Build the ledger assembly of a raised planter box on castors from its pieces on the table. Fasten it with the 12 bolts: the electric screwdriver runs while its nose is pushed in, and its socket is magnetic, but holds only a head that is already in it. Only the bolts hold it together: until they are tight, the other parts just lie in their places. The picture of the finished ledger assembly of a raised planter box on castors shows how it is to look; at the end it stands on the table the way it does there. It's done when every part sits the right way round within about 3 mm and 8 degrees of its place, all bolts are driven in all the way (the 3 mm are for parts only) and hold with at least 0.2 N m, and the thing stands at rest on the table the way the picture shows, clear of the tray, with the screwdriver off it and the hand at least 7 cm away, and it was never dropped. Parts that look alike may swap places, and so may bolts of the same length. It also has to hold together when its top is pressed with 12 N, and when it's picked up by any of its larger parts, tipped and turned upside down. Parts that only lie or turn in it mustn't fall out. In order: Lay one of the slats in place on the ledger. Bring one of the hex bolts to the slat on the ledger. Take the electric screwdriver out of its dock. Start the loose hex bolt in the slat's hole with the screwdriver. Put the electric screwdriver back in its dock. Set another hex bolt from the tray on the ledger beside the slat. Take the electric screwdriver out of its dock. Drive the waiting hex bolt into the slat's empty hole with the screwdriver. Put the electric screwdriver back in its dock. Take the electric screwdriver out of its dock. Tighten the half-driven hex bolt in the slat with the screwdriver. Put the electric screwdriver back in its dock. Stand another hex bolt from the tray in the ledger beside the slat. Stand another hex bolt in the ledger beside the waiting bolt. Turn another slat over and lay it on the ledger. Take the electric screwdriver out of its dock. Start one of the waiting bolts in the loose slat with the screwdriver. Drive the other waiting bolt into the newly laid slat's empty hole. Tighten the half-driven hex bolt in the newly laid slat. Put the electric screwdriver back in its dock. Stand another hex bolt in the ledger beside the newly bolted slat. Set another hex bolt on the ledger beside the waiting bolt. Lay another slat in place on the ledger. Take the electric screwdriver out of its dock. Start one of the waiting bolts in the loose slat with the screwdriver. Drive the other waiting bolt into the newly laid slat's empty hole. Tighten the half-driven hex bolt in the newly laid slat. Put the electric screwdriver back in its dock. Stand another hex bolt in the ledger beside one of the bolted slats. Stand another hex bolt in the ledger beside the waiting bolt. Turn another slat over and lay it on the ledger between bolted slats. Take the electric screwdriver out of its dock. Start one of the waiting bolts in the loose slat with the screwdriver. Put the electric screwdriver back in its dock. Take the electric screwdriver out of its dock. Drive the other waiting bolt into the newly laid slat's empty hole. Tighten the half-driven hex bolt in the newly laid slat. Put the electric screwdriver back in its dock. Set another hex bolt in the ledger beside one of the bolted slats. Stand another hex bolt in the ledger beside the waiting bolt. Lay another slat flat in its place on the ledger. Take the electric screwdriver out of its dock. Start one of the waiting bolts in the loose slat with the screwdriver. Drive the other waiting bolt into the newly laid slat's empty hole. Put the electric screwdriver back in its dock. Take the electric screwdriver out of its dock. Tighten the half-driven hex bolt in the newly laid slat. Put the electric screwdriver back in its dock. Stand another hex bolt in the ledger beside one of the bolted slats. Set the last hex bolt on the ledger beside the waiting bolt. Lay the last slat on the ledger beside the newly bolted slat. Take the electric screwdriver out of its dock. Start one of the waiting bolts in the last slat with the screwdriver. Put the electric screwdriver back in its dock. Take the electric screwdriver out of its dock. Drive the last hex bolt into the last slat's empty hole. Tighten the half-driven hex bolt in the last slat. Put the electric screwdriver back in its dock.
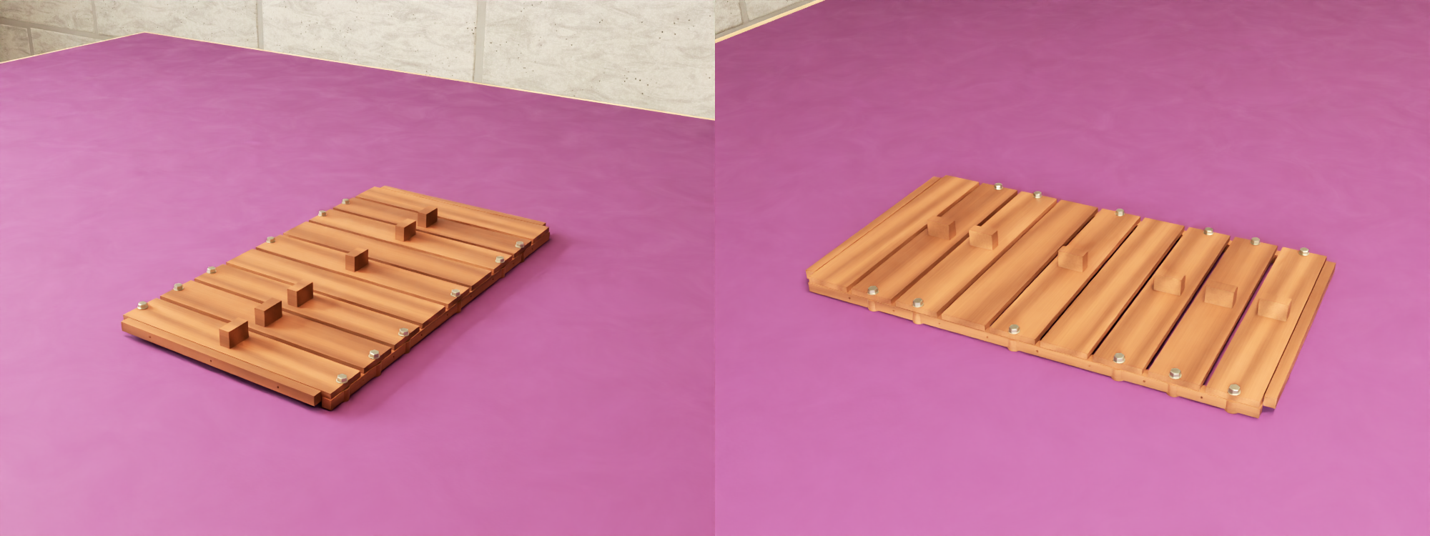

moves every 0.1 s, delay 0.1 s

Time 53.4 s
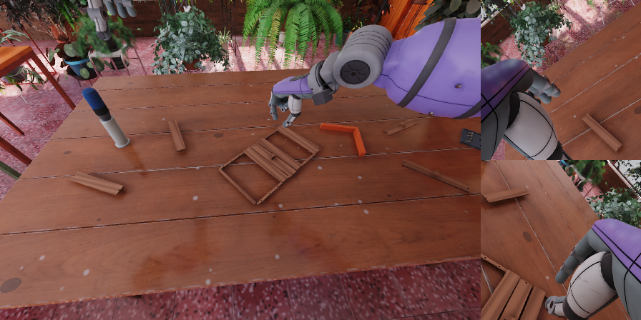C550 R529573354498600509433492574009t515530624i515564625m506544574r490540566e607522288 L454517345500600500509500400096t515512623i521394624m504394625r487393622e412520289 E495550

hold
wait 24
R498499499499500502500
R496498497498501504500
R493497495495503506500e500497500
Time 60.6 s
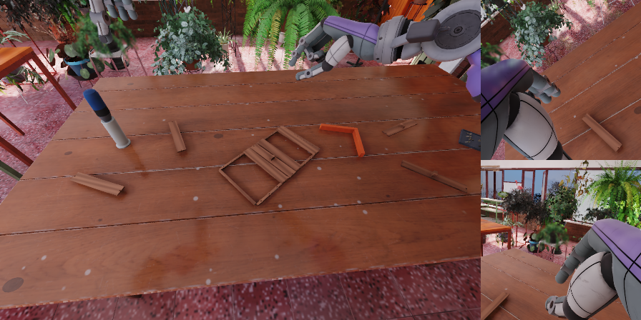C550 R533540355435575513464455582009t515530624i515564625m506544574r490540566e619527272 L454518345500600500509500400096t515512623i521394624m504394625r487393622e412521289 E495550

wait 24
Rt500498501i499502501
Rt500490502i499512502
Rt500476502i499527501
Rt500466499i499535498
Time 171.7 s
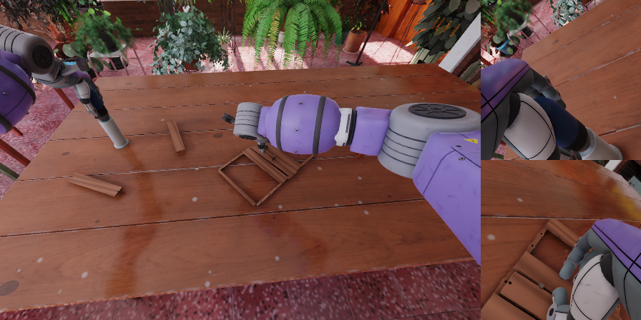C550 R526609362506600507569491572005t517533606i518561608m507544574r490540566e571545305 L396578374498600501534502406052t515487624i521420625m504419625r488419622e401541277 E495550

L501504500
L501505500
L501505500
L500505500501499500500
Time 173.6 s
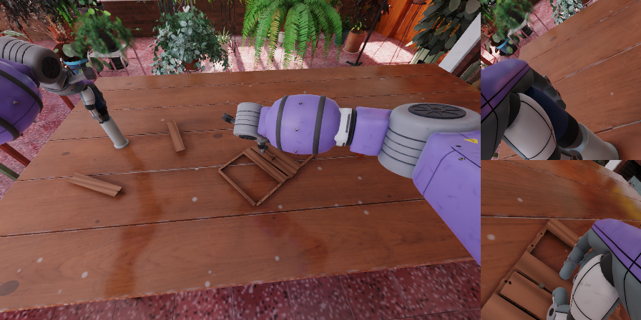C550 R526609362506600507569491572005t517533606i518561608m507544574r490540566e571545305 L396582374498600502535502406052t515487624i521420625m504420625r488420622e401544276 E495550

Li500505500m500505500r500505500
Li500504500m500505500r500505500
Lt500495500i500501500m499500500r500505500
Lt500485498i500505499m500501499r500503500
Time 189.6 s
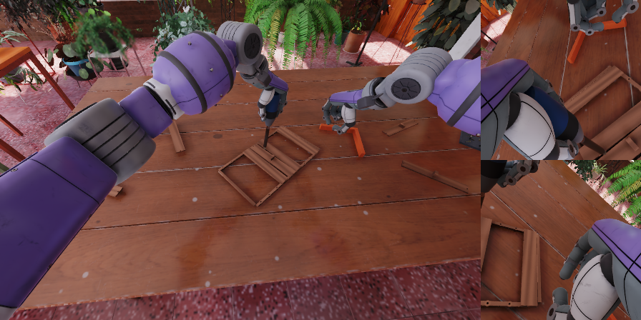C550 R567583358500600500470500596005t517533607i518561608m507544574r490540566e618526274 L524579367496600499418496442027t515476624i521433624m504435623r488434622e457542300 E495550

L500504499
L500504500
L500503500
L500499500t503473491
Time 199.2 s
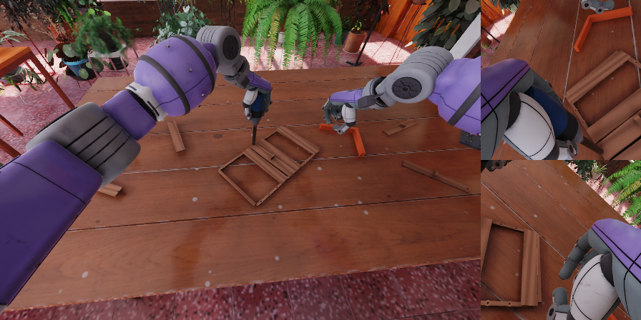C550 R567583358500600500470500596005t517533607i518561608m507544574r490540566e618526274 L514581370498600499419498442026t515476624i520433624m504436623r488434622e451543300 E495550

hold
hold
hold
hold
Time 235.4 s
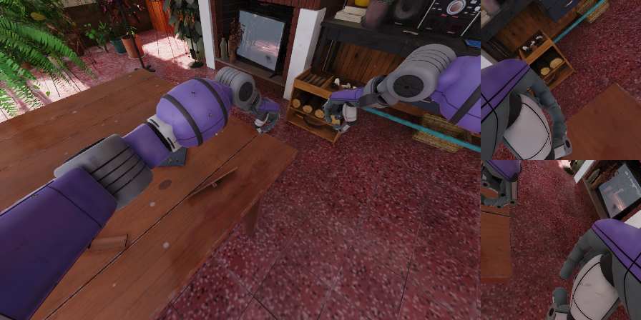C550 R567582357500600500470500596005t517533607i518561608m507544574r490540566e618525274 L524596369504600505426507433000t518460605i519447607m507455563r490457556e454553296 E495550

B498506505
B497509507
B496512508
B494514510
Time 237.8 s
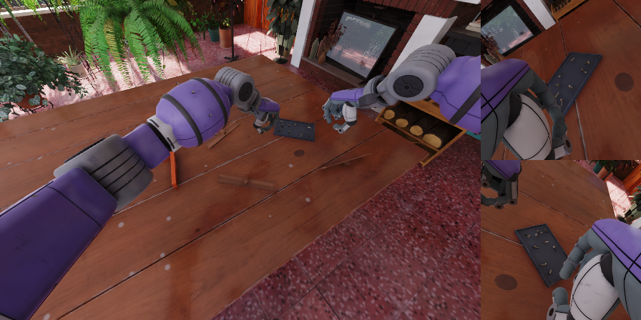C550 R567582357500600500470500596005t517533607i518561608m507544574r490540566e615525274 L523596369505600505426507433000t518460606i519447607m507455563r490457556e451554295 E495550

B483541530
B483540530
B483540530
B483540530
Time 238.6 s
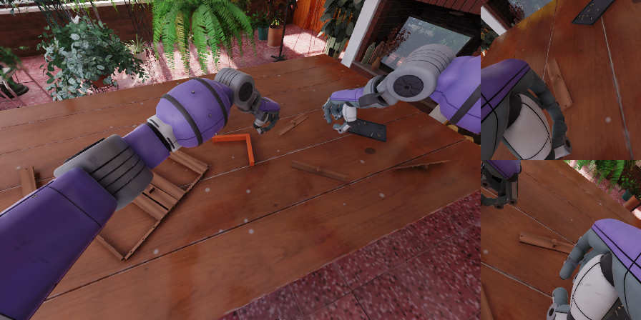C550 R567582357500600500471500596005t517533607i518561608m507544574r490540566e615525274 L523596369505600505426507433000t518460606i519447607m507455563r490457556e451554294 E495550

B485537527
B485535526
B486534525
B486533524
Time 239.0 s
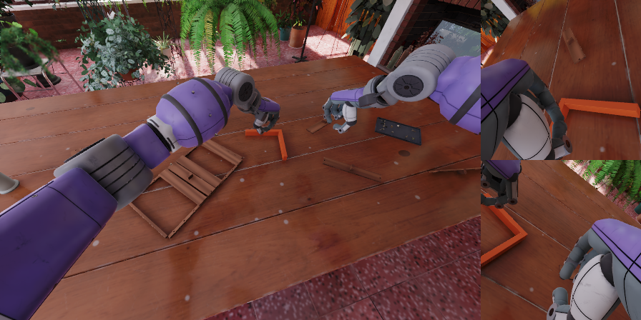C550 R567582357500600500471500596005t517533607i518561608m507544574r490540566e618525274 L524596369505600505426507433000t518460606i519447607m507455563r490457556e454554296 E495550

B487531523
B488529522
B489527520
B490525519
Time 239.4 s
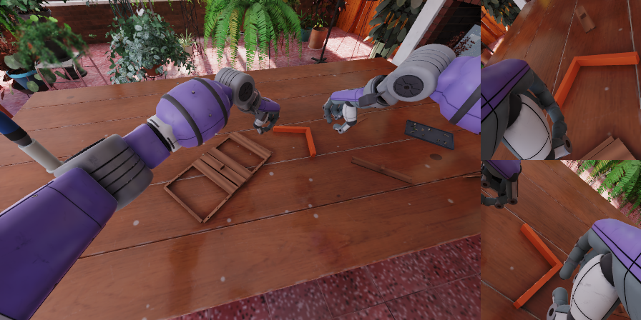C550 R567582357500600500471500596005t517533607i518561608m507544574r490540566e617525274 L524596369505600505426507433000t518460606i519447607m507455563r490457556e452554295 E495550

B490524518
B491522516
B492520514
B493518513
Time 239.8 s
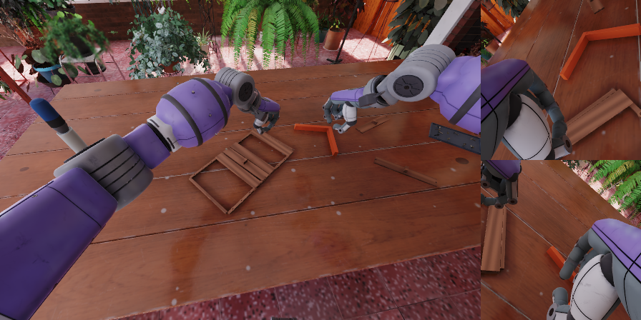C550 R567582357500600500471500596005t517533607i518561608m507544574r490540566e618525274 L524596369505600505426507433000t518460606i519447607m507455563r490457556e454554296 E495550

B494516512
B495513510
B496511508
B496509506
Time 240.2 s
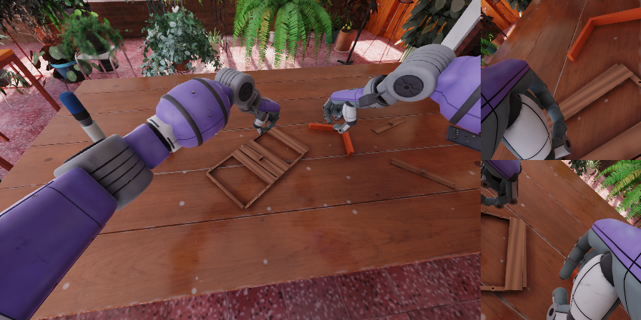C550 R567582357500600500471500596005t517533607i518561608m507544574r490540566e619525274 L524596369505600505426507433000t518460606i519447607m507455563r490457556e454554296 E495550

B497506504
B499503503
hold
hold
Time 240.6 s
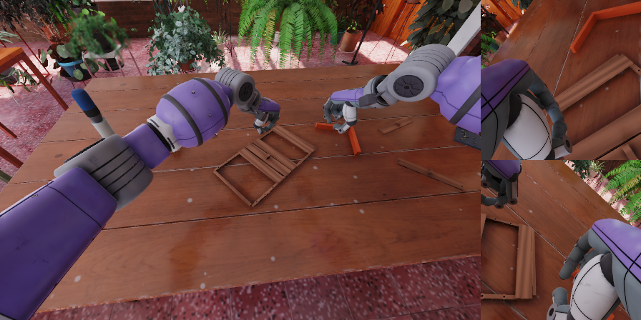C550 R567582357500600500471500596005t517533607i518561608m507544574r490540566e618525274 L524596369505600505426507433000t518460606i519447607m507455563r490457556e454554296 E495550

hold
hold
hold
hold
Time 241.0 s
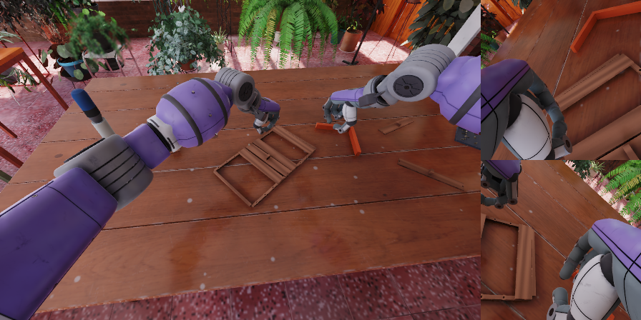C550 R567582357500600500470500596005t517533607i518561608m507544574r490540566e618525274 L523596369504600505426507433000t518460606i519447607m507455563r490457556e454554296 E495550

Lt500496498
hold
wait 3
L500499500
L499496500
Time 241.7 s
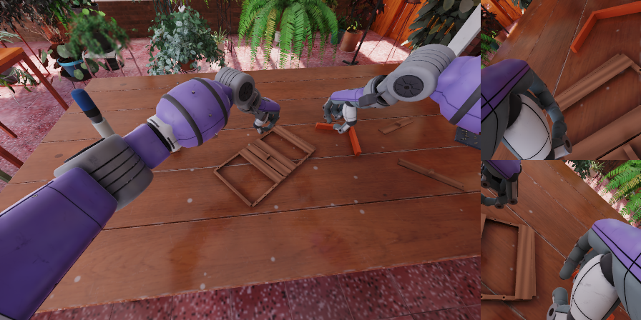C550 R567582357500600500470500596005t517533607i518561608m507544574r490540566e618525274 L523596369504600505426507433000t518459606i519447607m507455563r490457556e454554296 E495550

L496502499
L491520497500499500500
L489532496
L490529498500499500500
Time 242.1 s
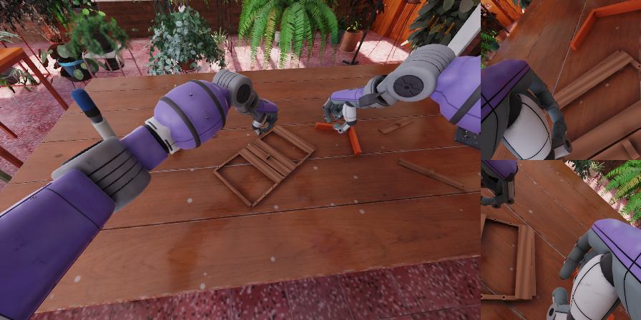C550 R567582357500600500470500596005t517533607i518561608m507544574r490540566e618525274 L522599368504600505427506432000t518459606i519446607m507455563r490457556e452555295 E495550

L494519499500499500500
L497509499
hold
L500500500
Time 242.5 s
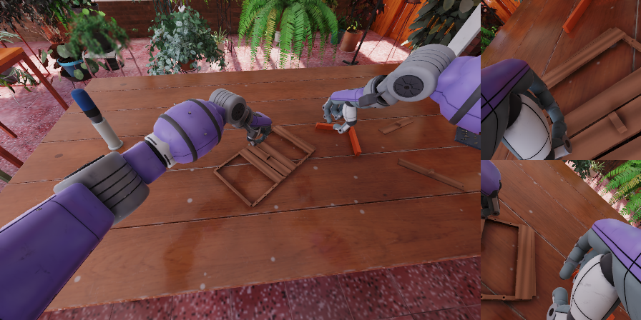C550 R567582357500600500470500596005t517533607i518561608m507544574r490540566e618525274 L519608368504600505428506431000t518459606i519446607m507455563r490457556e451560293 E495550

hold
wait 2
L500502500
L499504500
L499505500
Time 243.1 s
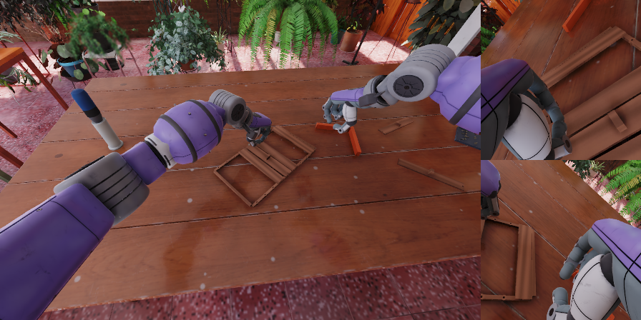C550 R567582357500600500470500596005t517533607i518561608m507544574r490540566e618525274 L519608368504600505428506431000t518459606i519446607m507455563r490457556e451560293 E495550

L499505500
L499505499
L499505499
L500505500
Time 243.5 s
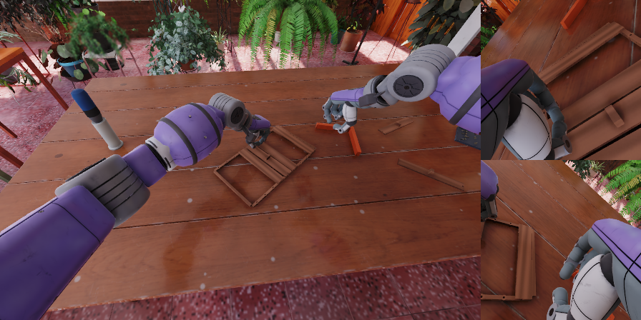C550 R567582357500600500470500596005t517533607i518561608m507544574r490540566e618525274 L518610367504600505428507431000t518459606i519446607m507455563r490457556e451561292 E495550

L500505500
L500505500
L499504500t500497498
L500502500t500499499i500501499
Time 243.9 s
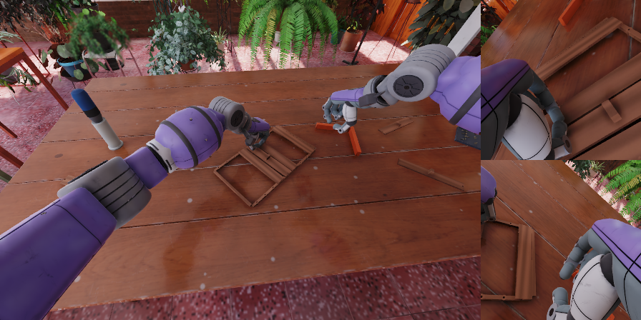C550 R567582357500600500470500596005t517533607i518561608m507544574r490540566e618525274 L518613367504600505428506431000t518459606i519447607m507455563r490457556e451562292 E495550

Lt500501500i500499500
hold
Lt500502500i500498500
Lt500503500i500497500m500501503r500501503
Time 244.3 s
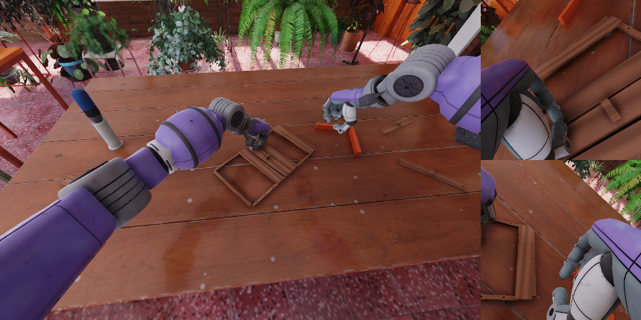C550 R567582357500600500470500596005t517533607i518561608m507544574r490540566e618525274 L518613367504600505428506431000t518460605i519446607m507455563r490457556e451562292 E495550

Lm500500506r500501505
Lt500502501m500500506r500501505
Lm500500506r500501506
Lm500501505r500501505
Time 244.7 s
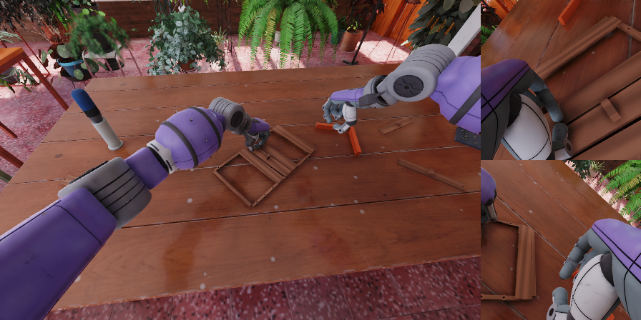C550 R567582357500600500470500596005t517533607i518561608m507544574r490540566e618525274 L518613367504600505428506431000t518463606i519443607m507456569r490458561e451562292 E495550

Lr500501504
L500501500m500500502
L500502500
L500503499
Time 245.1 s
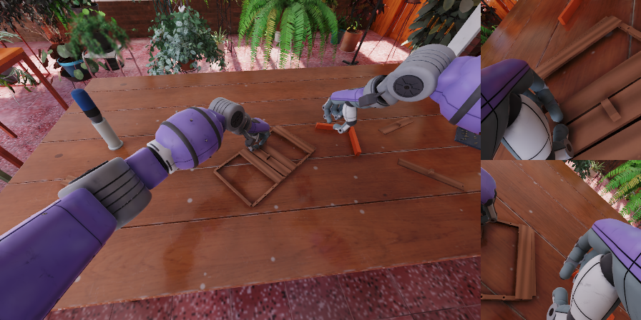C550 R567582357500600500470500596005t517533607i518561608m507544574r490540566e618525274 L518613367504600505428507431000t518463606i519443607m507457573r490459565e451562292 E495550

L500504499
L500500500
Li499499501
hold
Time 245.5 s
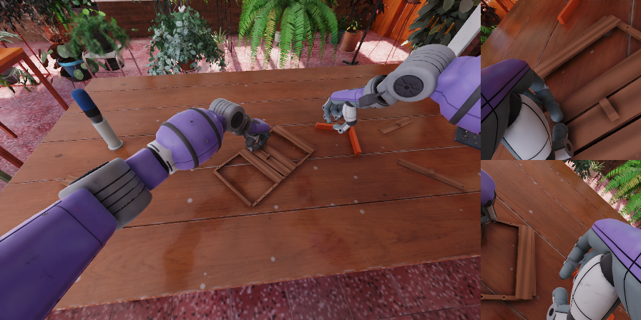C550 R567582357500600500470500596005t517533607i518561608m507544574r490540566e618525274 L518613367504600505428506431000t518463606i519443607m507456574r490460565e451562292 E495550

Lt500501500
hold
hold
hold
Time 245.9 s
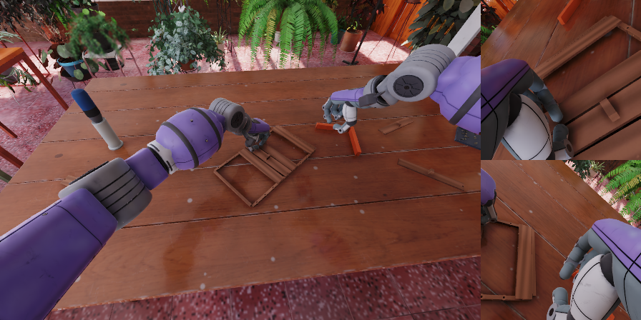C550 R567582357500600500470500596005t517533607i518561608m507544574r490540566e618525274 L518613367504600505428506431000t518464606i518442608m507456574r490460565e451562292 E495550

L500500500500499500500
L500499500499499500500
hold
hold
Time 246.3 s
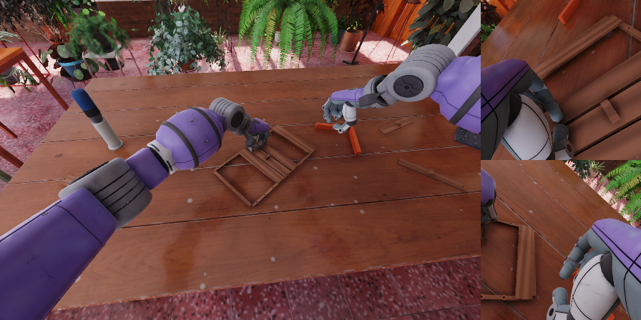C550 R567582357500600500470500596005t517533607i518561608m507544574r490540566e618525274 L518613367504600504428506431000t518464606i518442608m507456574r490460565e451562292 E495550

L499500500
hold
hold
hold
L501500501
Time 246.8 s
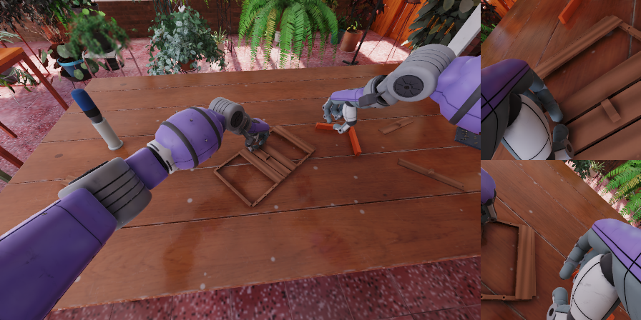C550 R567582357500600500470500596005t517533607i518561608m507544574r490540566e618525274 L518613367504600504428506431000t518464606i518442608m507456574r490460565e451562292 E495550

L503500502
L503499502
hold
L498500499
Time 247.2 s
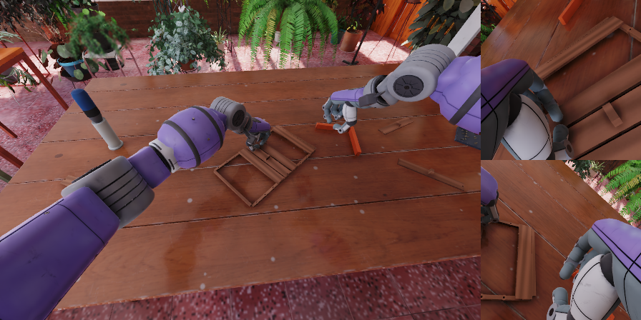C550 R567582357500600500471500596005t517533607i518561608m507544574r490540566e618525274 L519613368504600504428506431000t518464606i518442608m507456574r490460565e453561292 E495550

L497500498
hold
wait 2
L501500500t500501500i500499499
L501496500
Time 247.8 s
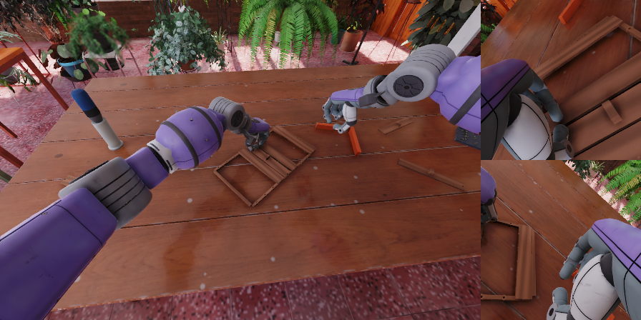C550 R567582357500600500470500596005t517533607i518561608m507544574r490540566e618525274 L518613367504600504428506431000t518464606i518442608m507456574r490460565e452562292 E495550

L500491501t500502500i500498500
L498488502
L497488503t500502500i500498500
L495489505
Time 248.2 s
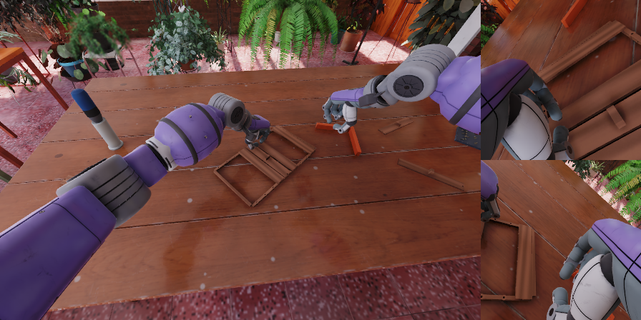C550 R567582357500600500470500596005t517533607i518561608m507544574r490540566e618525274 L518610368504600504428506431002t518466606i518440608m507456574r490460565e451561293 E495550

L494490506
L496494504
L499498502
hold
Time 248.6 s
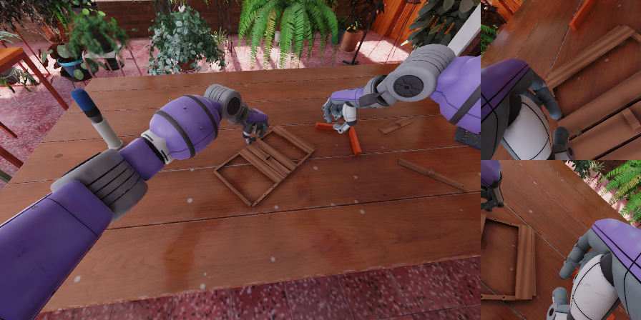C550 R567582357500600500470500596005t517533607i518561608m507544574r490540566e618525274 L516606370504600504428506431004t518467606i518439607m507456574r490460565e450559294 E495550

L500500500
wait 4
L500499500
L500492500
L500483500
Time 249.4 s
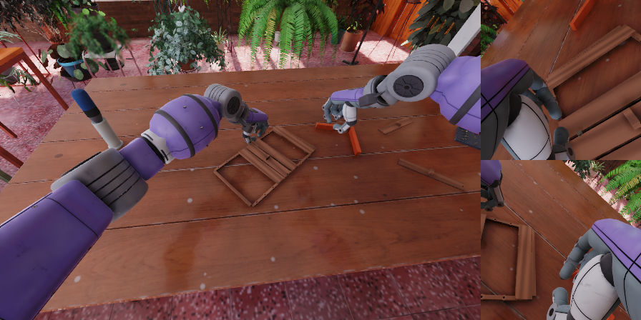C550 R567582357500600500470500596005t517533607i518561608m507544574r490540566e618525274 L516606370504600504428506431004t518467606i518439607m507456574r490460565e450558294 E495550

L500479500
L499481501
L500488501
hold
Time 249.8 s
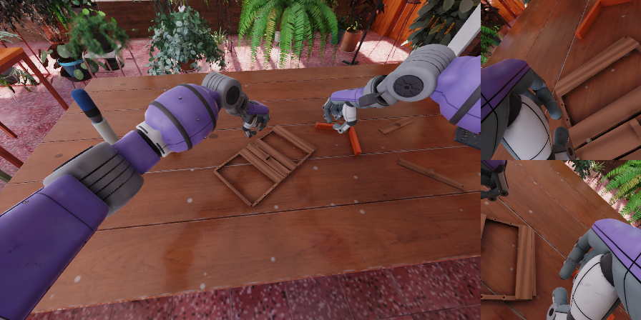C550 R567582357500600500470500596005t517533607i518561608m507544574r490540566e618525274 L516598370504600504428506431004t518467606i518439607m507456574r490460565e449556295 E495550

hold
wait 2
Lt500501502i499498503m499500502
Lt500507508i498490511m499499512r500501505
Lt500522517i500473518m498488533r499498527
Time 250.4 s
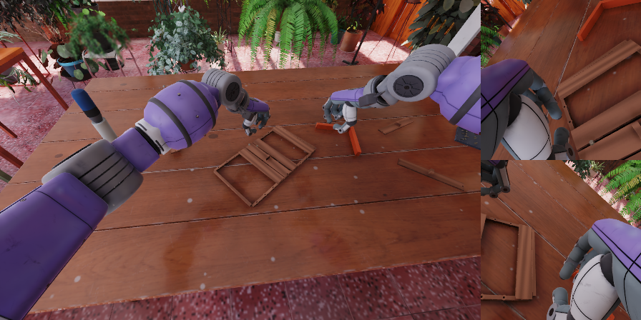C550 R567582357500600500470500596005t517533607i518561608m507544574r490540566e618525274 L516597370504600504428506431005t518467606i518439608m506456574r490460565e449555295 E495550

Lt500537516i502463513m498459546r498472551
Lt499534509i502469505m498446538r498443549
Lt498522500i504486499m500456516r499442527
Lt498510497i503494498m500473502r500466506
